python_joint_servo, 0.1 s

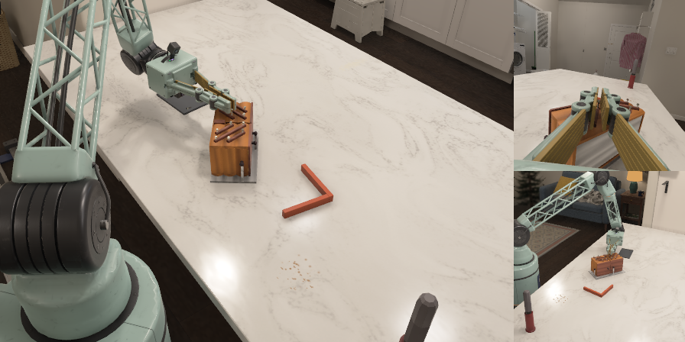R joints -17 58 103 -48 101 -14, 616 -74 143, -44 -90 -5, -90 44 0, 7. Torso joints 11. Base. Camera -384 -426 822, 73 20 -65, 26 -97 0
arm.servo_j([-0.298, 1.008, 1.796, -0.836, 1.761, -0.253])
arm.gripper.move(0.007)
torso.move(0.011)
base.move(0.000, 0.000, 0.000)

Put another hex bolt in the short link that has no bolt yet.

arm.servo_j([-0.298, 1.011, 1.795, -0.836, 1.759, -0.251])
